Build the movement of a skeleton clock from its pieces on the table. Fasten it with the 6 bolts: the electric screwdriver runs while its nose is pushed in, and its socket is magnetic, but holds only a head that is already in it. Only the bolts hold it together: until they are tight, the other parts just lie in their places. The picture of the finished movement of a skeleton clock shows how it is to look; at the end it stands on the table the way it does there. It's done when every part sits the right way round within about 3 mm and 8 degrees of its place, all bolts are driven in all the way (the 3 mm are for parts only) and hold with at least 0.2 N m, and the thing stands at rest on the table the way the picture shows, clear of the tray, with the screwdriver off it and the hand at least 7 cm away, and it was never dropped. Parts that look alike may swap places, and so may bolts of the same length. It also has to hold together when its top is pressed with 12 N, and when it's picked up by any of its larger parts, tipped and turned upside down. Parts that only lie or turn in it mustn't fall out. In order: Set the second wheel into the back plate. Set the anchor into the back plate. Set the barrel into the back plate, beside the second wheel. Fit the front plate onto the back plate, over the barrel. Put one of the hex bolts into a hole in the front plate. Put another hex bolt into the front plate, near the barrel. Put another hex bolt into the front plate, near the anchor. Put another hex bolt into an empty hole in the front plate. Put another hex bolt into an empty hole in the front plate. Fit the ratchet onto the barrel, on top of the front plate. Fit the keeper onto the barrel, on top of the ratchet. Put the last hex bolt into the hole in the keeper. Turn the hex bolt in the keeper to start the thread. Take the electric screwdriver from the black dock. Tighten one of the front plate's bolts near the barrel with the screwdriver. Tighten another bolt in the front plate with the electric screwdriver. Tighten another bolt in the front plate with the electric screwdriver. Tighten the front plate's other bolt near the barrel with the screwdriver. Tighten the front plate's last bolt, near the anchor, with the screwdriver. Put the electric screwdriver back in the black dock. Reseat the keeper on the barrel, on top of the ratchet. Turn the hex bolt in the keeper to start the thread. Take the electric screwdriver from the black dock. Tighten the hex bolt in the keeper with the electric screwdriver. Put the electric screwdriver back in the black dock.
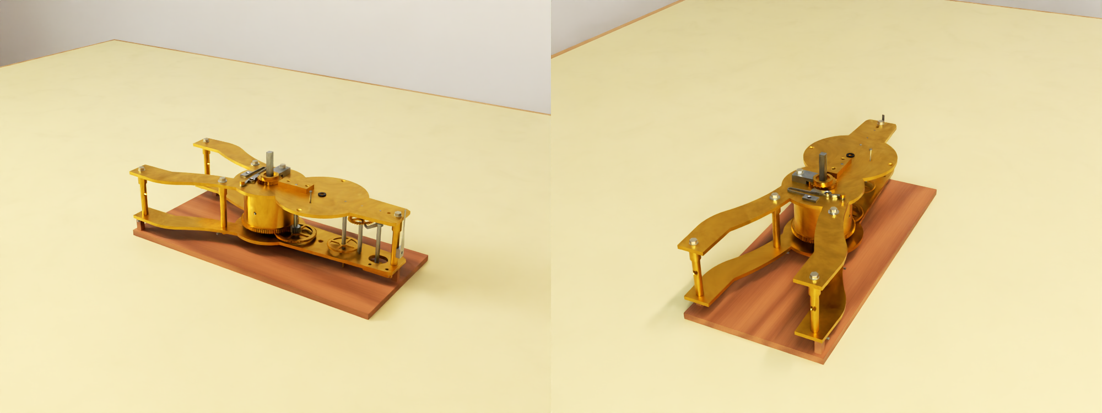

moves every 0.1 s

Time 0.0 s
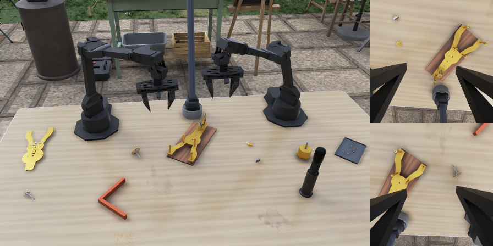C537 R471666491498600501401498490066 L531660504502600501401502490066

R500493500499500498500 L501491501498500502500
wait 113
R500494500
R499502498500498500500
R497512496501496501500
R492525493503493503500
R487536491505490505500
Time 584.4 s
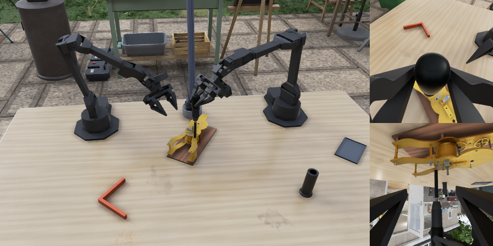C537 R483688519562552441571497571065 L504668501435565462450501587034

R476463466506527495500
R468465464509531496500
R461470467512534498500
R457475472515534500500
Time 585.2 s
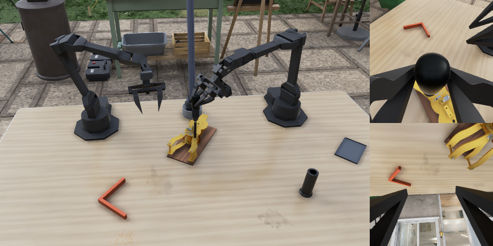C537 R460678504512573432599493510065 L504668501435565462450501587034

R474500507528525504500
R481501512530522504500
R489501515532520503500
R497500516533519501500
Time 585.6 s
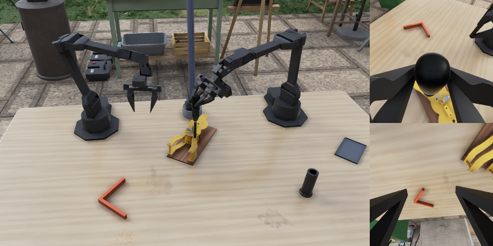C537 R452680506494589454599499486065 L504668501435565462450501587034

R506499515534518499500
R514498513534516497500
R523498510535515495500
R530497505535514492500
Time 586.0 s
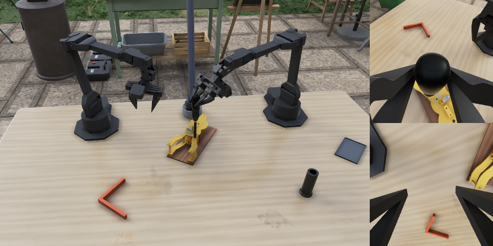C537 R454682512487599496594511467065 L504668501435565462450501587034

R537497499534513490500
R543497491533513487500
R548498482533513485500
R550499472532513482500
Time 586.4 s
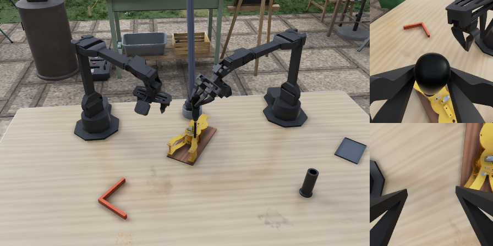C537 R466683511499594535590516459065 L504668501435565462450501587034

R551501463530514480500
R551503456528514478500
R549506450526514477500
R546509446523514477500
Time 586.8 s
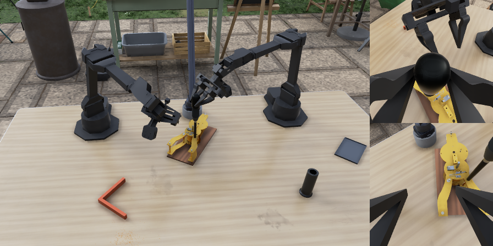C537 R481686499523576561586513451065 L504668501435565462450501587034

R540512444520513478500
R535513446517513479500 L501504504502501499500
R528512452513511481500 L499489503499501502500
R522509460510510483500 L498474502497500505500
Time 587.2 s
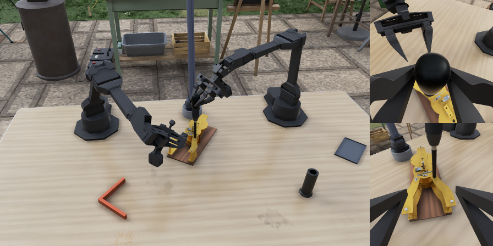C537 R491692484544556570581509442065 L504668501435565462451501587034

R516505469506507487500 L497460501495500508500
R511501478504505490500 L497452501495500509500
L498449501
L498449499495500508500
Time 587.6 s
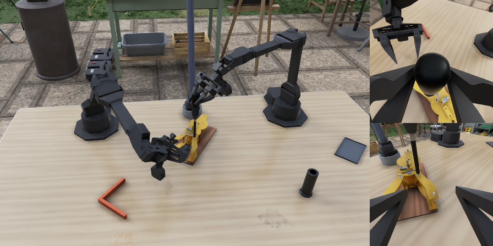C537 R496698475555544571577506437065 L503664501434564461451501587034

R503490495 L499460494497499505500
L498467485498498502500
L495468470499496502500
L493472456498494502500
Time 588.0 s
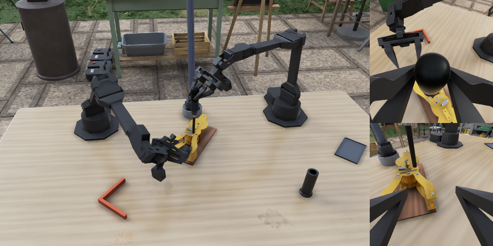C537 R496698475556543571577505436065 L502659498434564461450502587034

L493475446498492503500
L495481447497492504500
L496489456497494504500
L498496469497496504500
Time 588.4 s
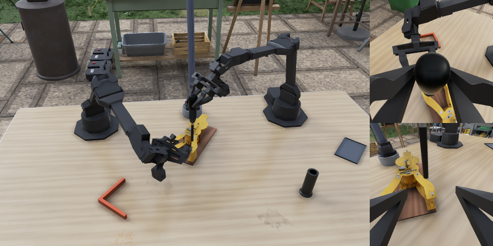C537 R496698475556543571577505436065 L500658483438565456443502582034

L499500482497498503500
L498499492
L499495497
L500493498
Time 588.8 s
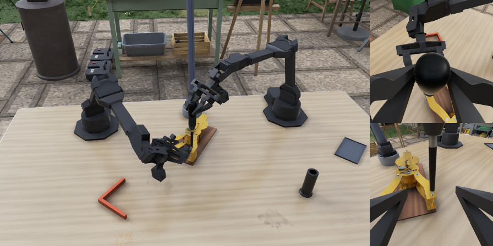C537 R496698475556543571577505436065 L500663479439565455442502581034

L500489499498500503500
hold
hold
hold
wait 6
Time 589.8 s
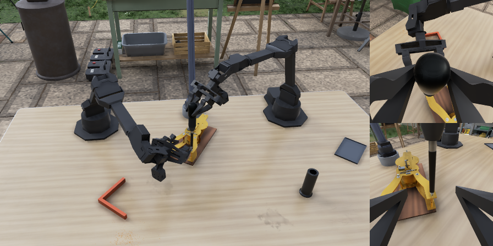C537 R496698475556543571577505436065 L500663479439565455442502581034

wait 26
L500484499
L501483500
hold
L500483500
L499483501
L498483503
L498483504
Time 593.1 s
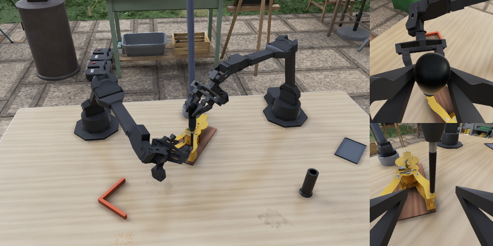C537 R496698475556543571577505436065 L500664479439565455441502581034

hold
hold
L498482504
hold
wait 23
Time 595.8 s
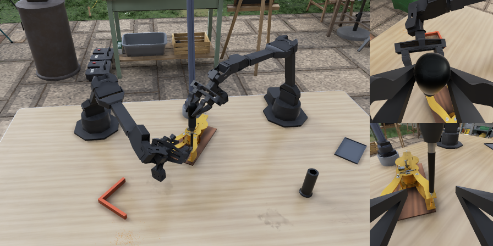C537 R496698475556543571577505436065 L500664479439565455441502581034

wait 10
L500482501
L502483498
L503484497
L504485496
L504485495
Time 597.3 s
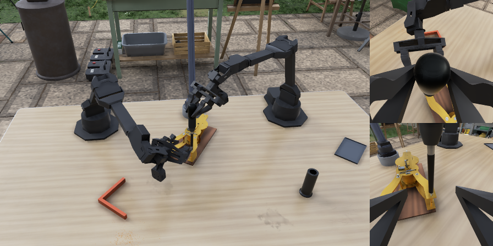C537 R496698475556543571577505436065 L500665479439565455442501581034

L503484496
hold
hold
L502483497
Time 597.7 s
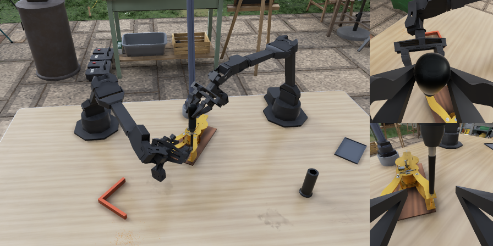C537 R496698475556543571577505436065 L500665479439565455442501581034

hold
hold
hold
hold
hold
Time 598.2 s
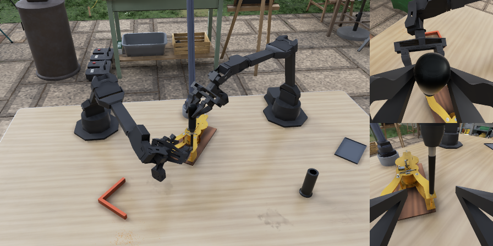C537 R496698474556543571577505436065 L500665479439565455442501581034

hold
hold
hold
hold
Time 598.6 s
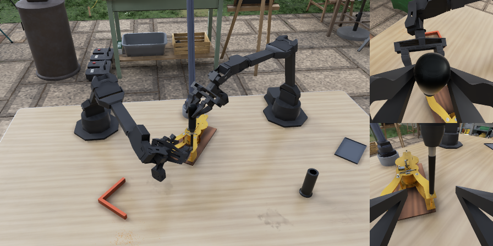C537 R496698474556543571577505436065 L500665479439565455442501581034

hold
hold
hold
hold
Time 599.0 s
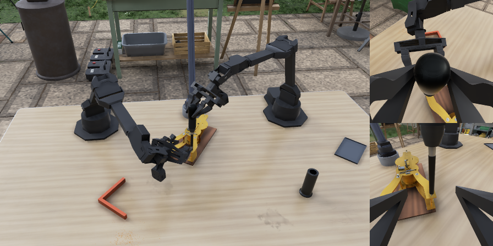C537 R496698474556543571577505436065 L500665479439565455442501581034

hold
hold
hold
hold
hold
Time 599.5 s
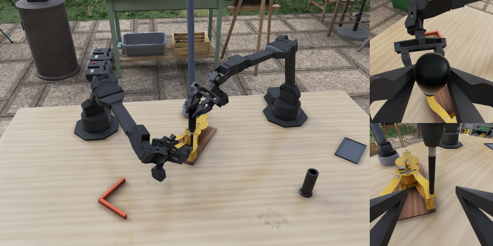C537 R496698474556543571577505436065 L500665479439565455442501581034

hold
hold
hold
hold
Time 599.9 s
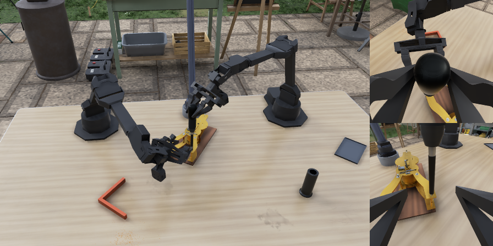C537 R496698474556543571577505436065 L500665479439565455442501581034

hold
hold
hold
hold
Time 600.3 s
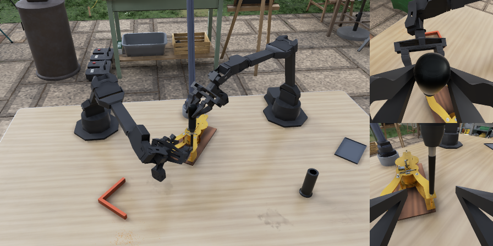C537 R496698474556543571577505436065 L500665479439565455442501581034

hold
hold
hold
hold
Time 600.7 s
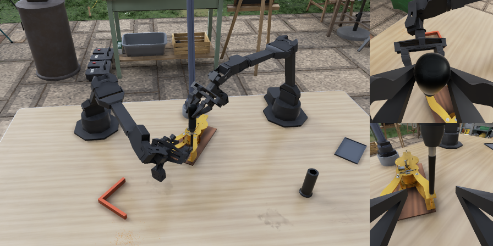C537 R496698474556543571577505436065 L500665479439565455442501581034

hold
hold
hold
L502484498
L503489498498500502500
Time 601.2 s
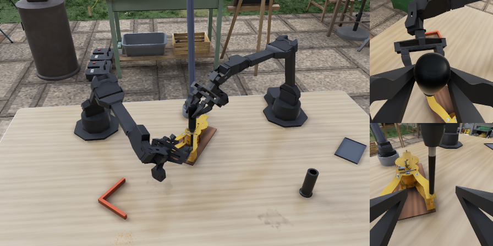C537 R496698474556543571577505436065 L500665479439565455442501581034

L503494498499500500500
L503499499500499499500
L504503499501499499500
L504506499502499498500
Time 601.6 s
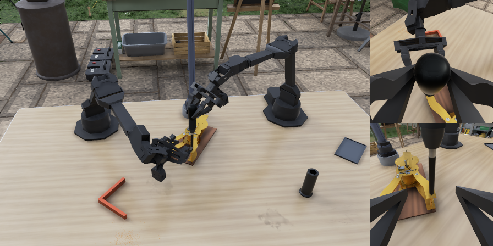C537 R496698474556543571577505436065 L500666479439565455441501581034

L504507500
L504508500
hold
L504507500502500498500
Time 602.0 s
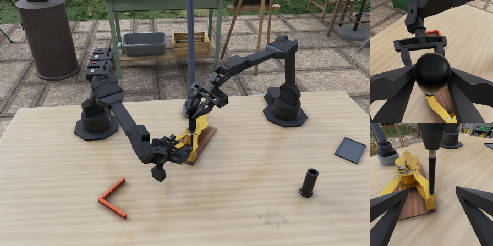C537 R496698474556543571577505436065 L500666479439565455441501581034

hold
hold
hold
hold
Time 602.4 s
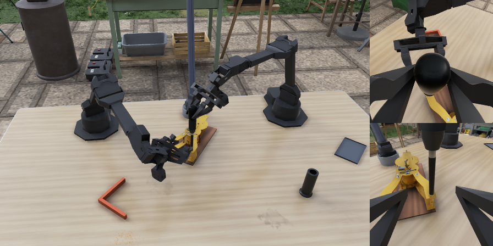C537 R496698474556543571577505436065 L500666479439565455442501581034

hold
hold
hold
hold
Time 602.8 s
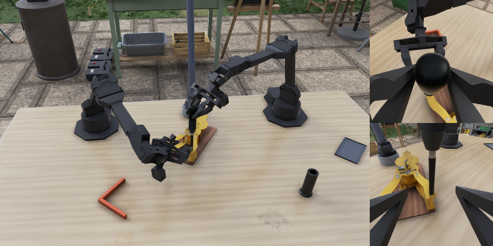C537 R496698474556543571577505436065 L500666479439565455442501581034

hold
hold
hold
hold
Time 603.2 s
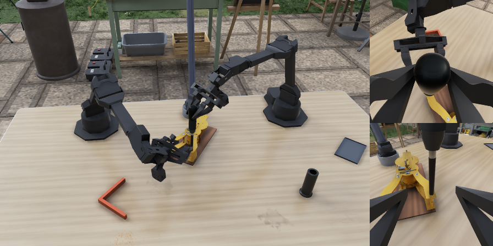C537 R496698474556543571577505436065 L500666479439566456442501581034

hold
hold
hold
hold
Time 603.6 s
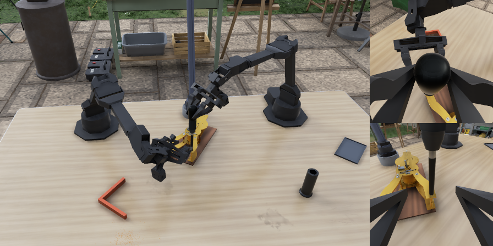C537 R496698474556543571577505436065 L501666479439566456441501581034

hold
hold
hold
hold
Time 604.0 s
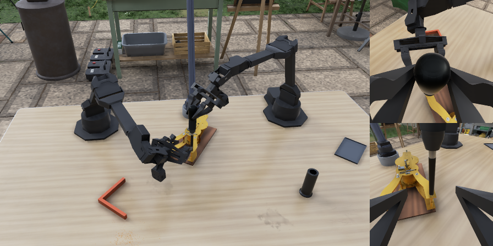C537 R496698474556543571577505436065 L501666479439566456441501581034

hold
hold
hold
hold
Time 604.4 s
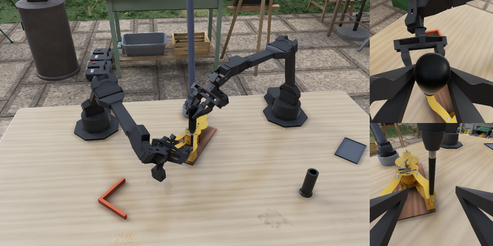C537 R496698474556543571577505436065 L501666479439566456441501581034

hold
hold
hold
hold
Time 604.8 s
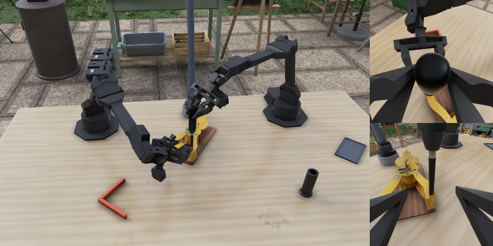C537 R496698474556543571577505436065 L501666479439566456441501581034

hold
hold
hold
hold
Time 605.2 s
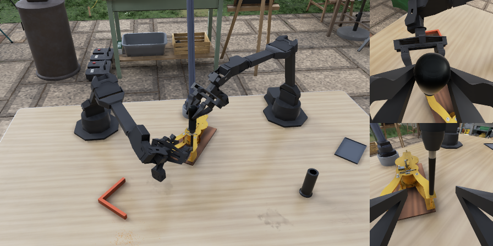C537 R496698474556543571577505436065 L501666479439566456441501581034

hold
L502507502
L501508504
hold
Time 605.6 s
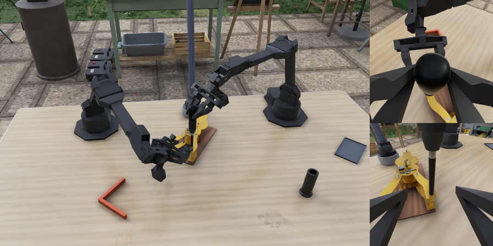C537 R496698474556543571577505436065 L501666479439566455441500581034

hold
hold
L501508504
hold
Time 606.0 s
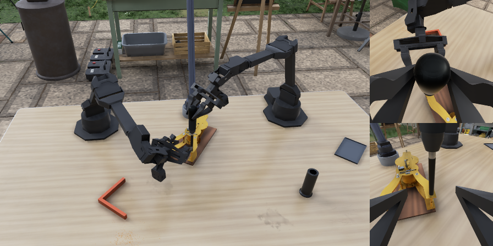C537 R496698474556543571577505436065 L500667479439566455441501581034

hold
L500508504
hold
hold
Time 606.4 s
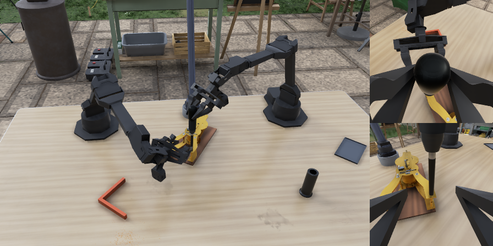C537 R496698474556543571577505436065 L500667479439566455441501581034

hold
L501508503
L501509504
hold
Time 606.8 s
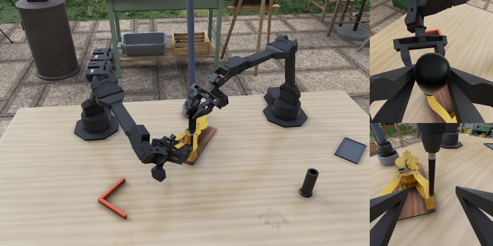C537 R496698474556543571577505436065 L500667479439566455441501581034

hold
hold
L501508504
hold
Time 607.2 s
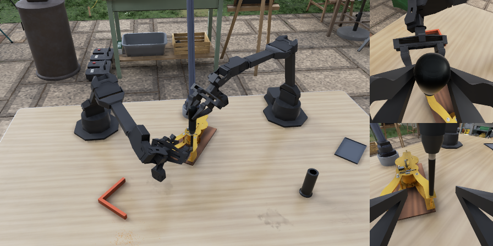C537 R496698474556543571577505436065 L500667479439566455441501581034

L501509504
hold
hold
hold
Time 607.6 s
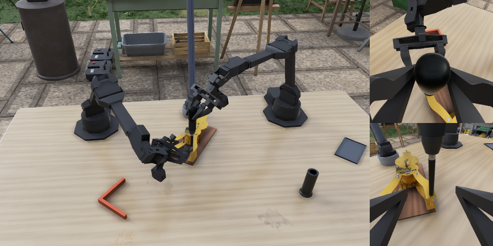C537 R496698474556543571577505436065 L500667479439566455441501581034

hold
L501509504
hold
hold
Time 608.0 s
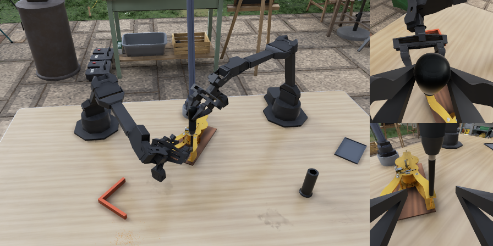C537 R496698474556543571577505436065 L500668479439566455441501581034

hold
L501509503
hold
L501510503
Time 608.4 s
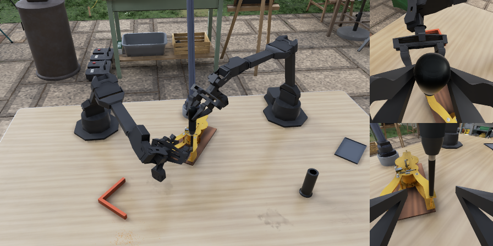C537 R496698474556543571577505436065 L500668479439566455441501581034

hold
hold
L501510504
hold
